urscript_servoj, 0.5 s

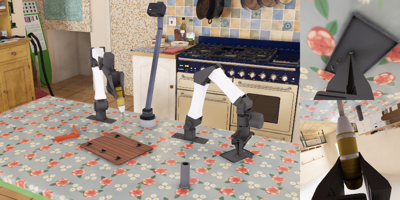R joints 48 -11 106 17 83 3, 331 33 1038, 53 77 -35, -80 59 9, 36. L joints -79 11 116 52 96 91, 143 596 776, -11 3 -99, -17 -99 -1, 1. Camera 1764 1012 1600, -83 -47 -32, -49 87 -1
servoj([0.8336, -0.1974, 1.8420, 0.2907, 1.4467, 0.0476]) # right
rq_move(132) # right
servoj([-1.3794, 0.1934, 2.0265, 0.9112, 1.6802, 1.5959]) # left
rq_move(250) # left

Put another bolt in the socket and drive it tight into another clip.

rq_move(166) # right
servoj([-1.3782, 0.1756, 1.9728, 0.9872, 1.6801, 1.5951]) # left
rq_move(255) # left
